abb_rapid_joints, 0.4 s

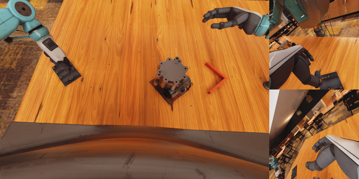R joints 50 63 -52 85 145 -46 13, 530 -245 281, -15 98 -16, 96 11 -24, 48, tips 15 16 124, 21 78 125, 4 79 125. L joints 60 52 -61 78 102 -97 -94, 415 327 119, -11 12 -99, 49 87 5, 26, tips 16 -16 108, 17 -70 108, 6 -44 74. Torso joints 322. Base. Head 3 66. Camera 122 3 594, 40 2 -92, 4 -100 0
T_ROB_R: MoveAbsJ [50.4,63.0,-51.6,84.7,145.1,-45.8,13.0], vmax, fine, tool0;
T_ROB_R: g_MoveTo 47.7;
T_ROB_R: Set_thumb [15.0,15.8,124.1];
T_ROB_R: Set_index [21.0,78.3,125.0];
T_ROB_R: Set_middle [4.2,78.8,125.3];
T_ROB_L: MoveAbsJ [59.8,52.2,-60.6,78.3,102.2,-97.2,-94.3], vmax, fine, tool0;
T_ROB_L: g_MoveTo 25.6;
T_ROB_L: Set_thumb [15.8,-16.2,108.1];
T_ROB_L: Set_index [16.9,-69.9,107.6];
T_ROB_L: Set_middle [6.3,-43.8,74.1];
Set_torso [322.3];
Set_base [0.0,0.0,0.0];
Set_head [2.5,66.4];

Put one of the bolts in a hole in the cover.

T_ROB_R: MoveAbsJ [50.5,63.1,-51.7,84.7,145.1,-45.8,13.1], vmax, fine, tool0;
T_ROB_R: g_MoveTo 48.2;
T_ROB_R: Set_thumb [15.0,15.5,124.1];
T_ROB_R: Set_index [21.1,78.5,125.0];
T_ROB_R: Set_middle [4.3,79.0,125.3];
T_ROB_L: MoveAbsJ [58.2,47.1,-63.1,66.3,97.6,-99.5,-114.6], vmax, fine, tool0;
T_ROB_L: g_MoveTo 7.9;
T_ROB_L: Set_thumb [18.0,-30.0,105.8];
T_ROB_L: Set_index [18.3,-61.7,107.6];
T_ROB_L: Set_middle [6.4,-44.0,74.0];
